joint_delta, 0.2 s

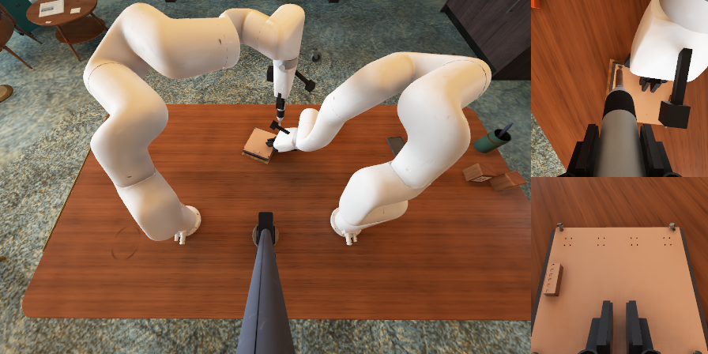R joints 12 12 22 143 130 28 -159, 413 -27 57, 31 71 -64, 92 -40 0, 10. L joints 47 17 -3 90 1 73 118, 467 -58 257, 0 0 -100, -96 26 0, 31. Camera -100 0 786, 42 0 -91, 0 -100 0

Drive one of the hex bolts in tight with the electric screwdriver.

R501505500500501498498500 L500500500499500501500469
